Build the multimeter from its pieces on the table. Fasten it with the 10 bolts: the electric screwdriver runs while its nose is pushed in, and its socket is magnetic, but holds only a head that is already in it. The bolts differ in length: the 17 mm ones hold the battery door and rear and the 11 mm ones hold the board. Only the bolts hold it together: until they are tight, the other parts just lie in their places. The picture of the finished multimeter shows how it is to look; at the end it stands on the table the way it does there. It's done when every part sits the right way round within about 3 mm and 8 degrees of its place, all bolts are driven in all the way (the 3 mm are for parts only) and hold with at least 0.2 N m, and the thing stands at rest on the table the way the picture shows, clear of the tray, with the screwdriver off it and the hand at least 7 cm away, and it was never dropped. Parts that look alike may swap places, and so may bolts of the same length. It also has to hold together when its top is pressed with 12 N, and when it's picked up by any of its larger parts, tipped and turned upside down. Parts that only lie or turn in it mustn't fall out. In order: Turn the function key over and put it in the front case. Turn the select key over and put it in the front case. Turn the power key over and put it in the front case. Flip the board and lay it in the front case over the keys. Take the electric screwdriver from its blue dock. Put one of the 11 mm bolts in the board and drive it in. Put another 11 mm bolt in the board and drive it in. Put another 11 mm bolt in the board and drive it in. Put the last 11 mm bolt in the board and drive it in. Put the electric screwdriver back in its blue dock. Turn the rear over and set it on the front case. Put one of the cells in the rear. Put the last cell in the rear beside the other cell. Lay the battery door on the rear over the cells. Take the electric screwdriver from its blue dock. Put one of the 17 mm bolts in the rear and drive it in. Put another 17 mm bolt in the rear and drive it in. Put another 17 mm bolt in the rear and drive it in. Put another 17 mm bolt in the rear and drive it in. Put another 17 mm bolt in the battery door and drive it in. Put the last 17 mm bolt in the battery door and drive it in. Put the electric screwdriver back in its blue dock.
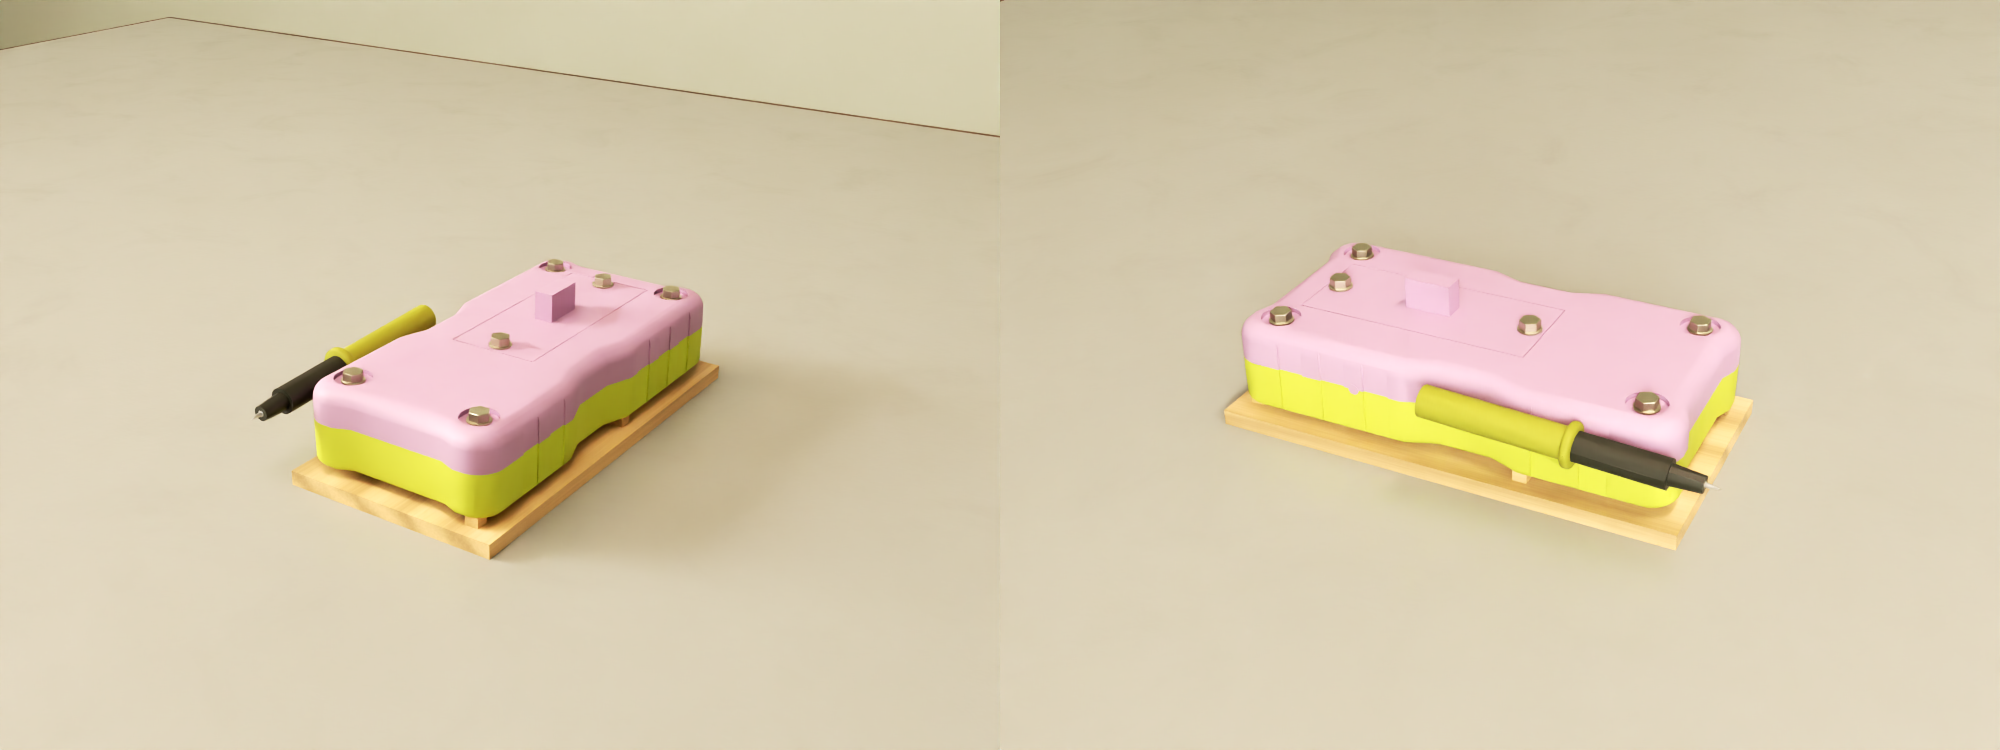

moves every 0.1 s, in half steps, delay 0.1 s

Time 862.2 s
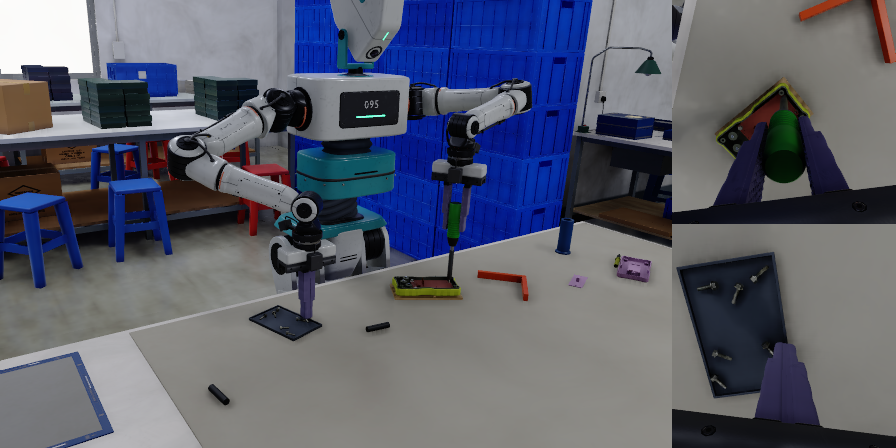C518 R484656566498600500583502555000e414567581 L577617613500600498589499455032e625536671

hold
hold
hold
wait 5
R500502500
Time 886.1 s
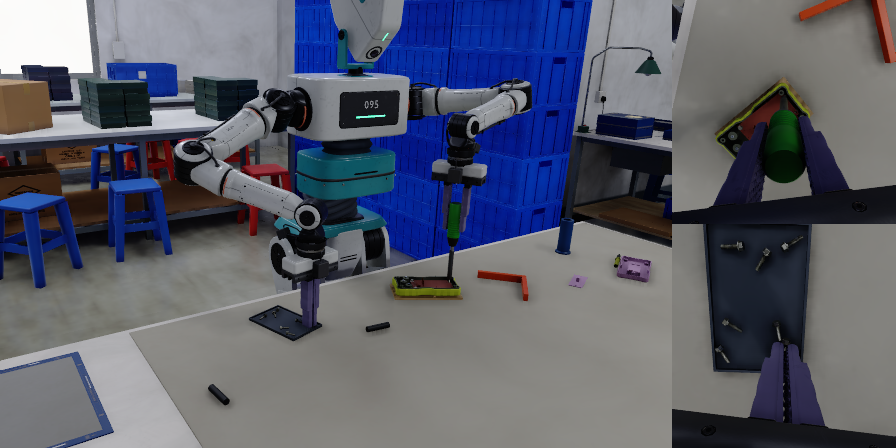C518 R486658559498600500572502569003e418569579 L577618612500600498589500455032e625536671

R529468519506522504500
R553474534510538509500
R576484549514552510500
R587492557518560508500
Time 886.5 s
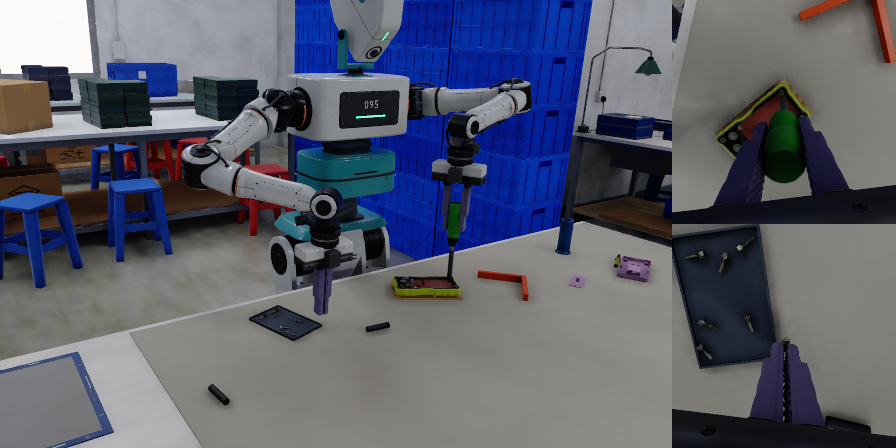C518 R495652564494600507585502552003e424571576 L577617612500600498589499455032e625536671

R593496559520564508500
R593496559521564505500
R594494559522564501500
R596492558522564496500
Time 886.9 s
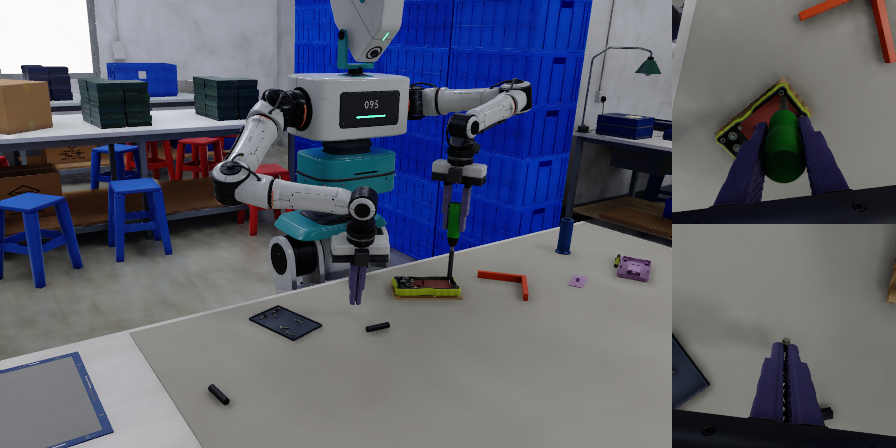C518 R517650577496597524600502507003e442579573 L577617612500600498589499455032e625536671

R598492557522564496500
R599492555519566495500
R601492554518566491500
R599494553519564487500
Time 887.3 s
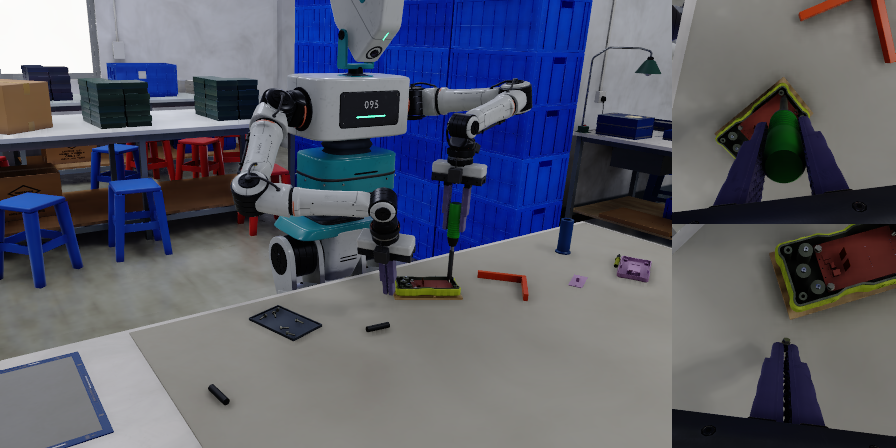C518 R539648588515592537591502459003e452585574 L577618612500600498589500455032e625536671

R600492550518562485500
R594490552518554480500
R583488552523540475500
R569490549525526469500
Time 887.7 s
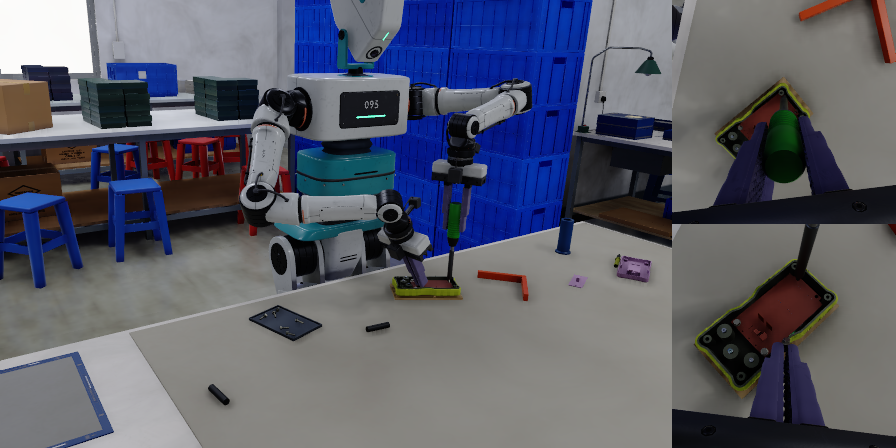C518 R560646599541583538566502425003e456593579 L577618612500600498589500455032e625536671

R554494542524514468500
R535506530516506475500
R516520515508504486500
R504526505
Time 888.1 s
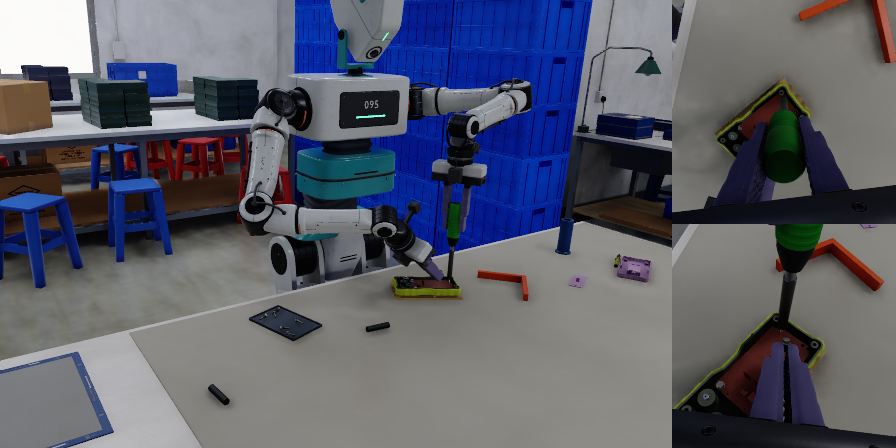C518 R570646607560567544558501419003e454601586 L577617612500600498589500455032e625536671

R498524501499500498500
R498518501
R500512500
R500508500
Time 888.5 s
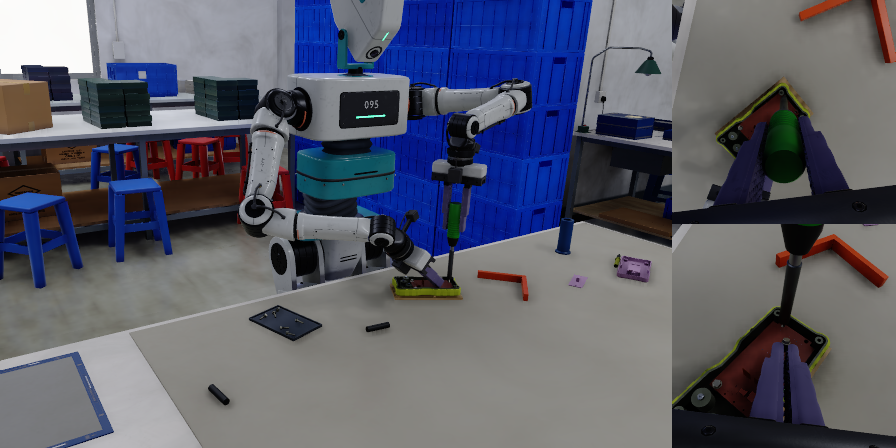C518 R571651607561565544558501419003e453603588 L577617612500600498589499455032e625536671

hold
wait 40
L500502500
L500506500
L500508500
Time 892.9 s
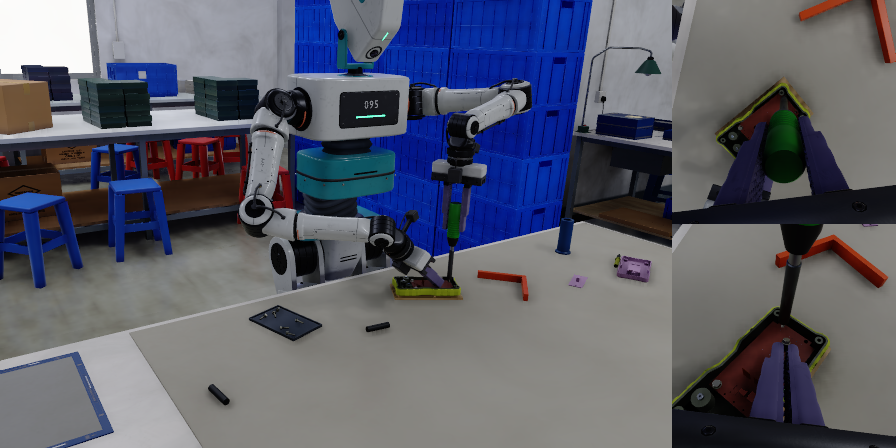C518 R571651607562565544558501419003e454603588 L577618613500600498589499455032e625536671

L500508500
L500506500
L500508500
L500510500
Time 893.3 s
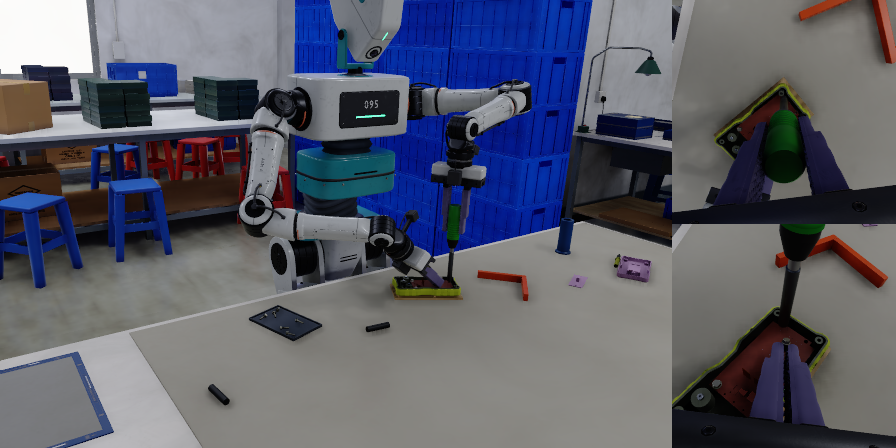C518 R571651607562565544558500419003e454603588 L577619613500600498589499455032e625537671

hold
L500508500
L500510500
hold
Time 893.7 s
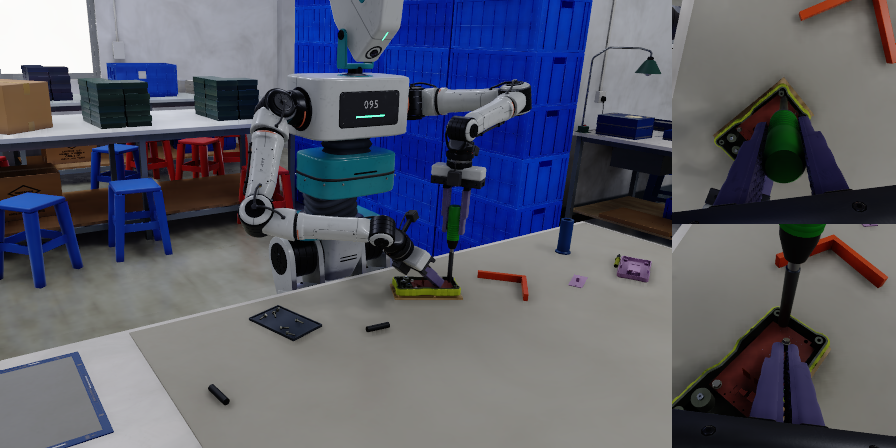C518 R571651607562565544558500419003e454603588 L577619612500600499589499455032e625537670

hold
hold
hold
Le507540506
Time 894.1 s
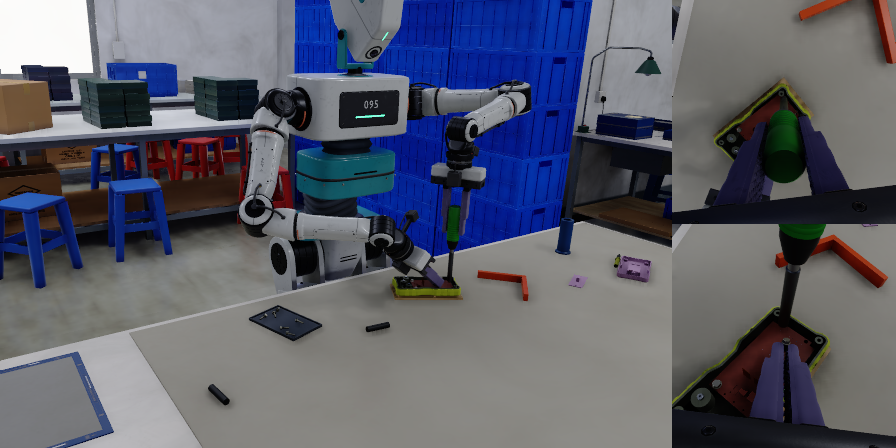C518 R571651607562565544558500419003e454603588 L577620612500600499589499454032e625537670

Re502500499 L500510500
hold
hold
hold
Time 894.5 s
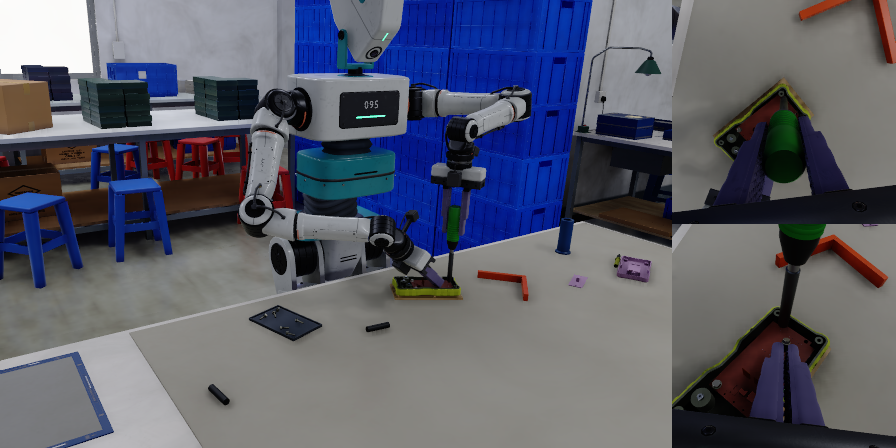C518 R571651607562565544558500419003e454603588 L577620612500600499589499455032e625541671

L500510500
hold
L500510500
L500510500
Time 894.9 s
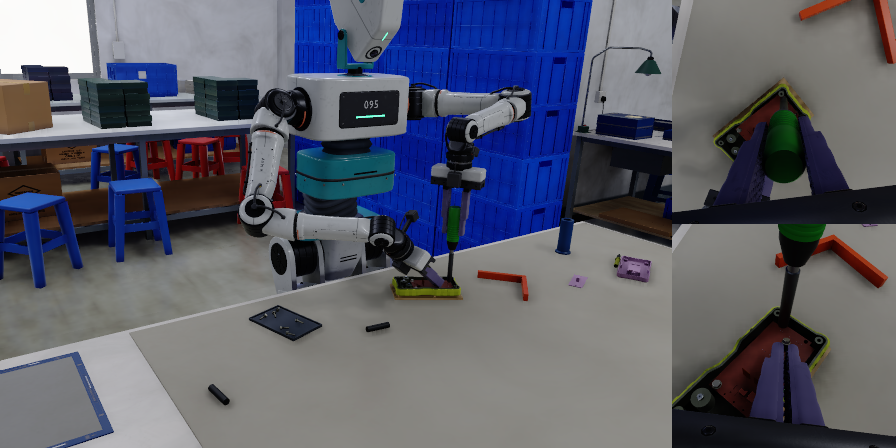C518 R571651607562565544558500419003e454603588 L577620612500600499589499455032e625542671

L500512500
hold
hold
hold
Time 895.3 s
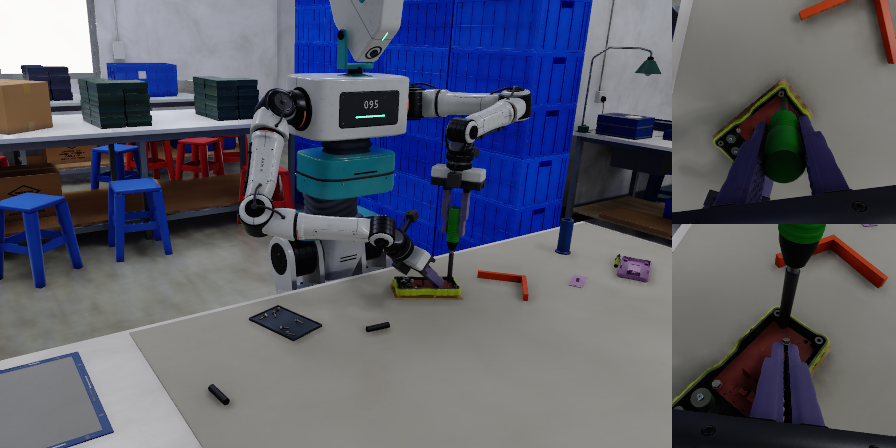C518 R571651607562565544558500419003e454603588 L577620612500600499589499455032e625542671

hold
L500510500
L500512500
hold
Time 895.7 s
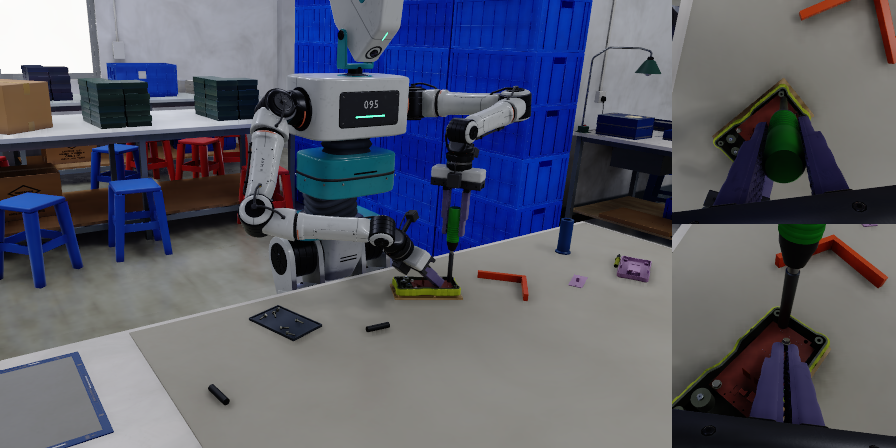C518 R571651607562565544558500418003e454603588 L577621612500600499589499455032e625542671

hold
hold
hold
hold
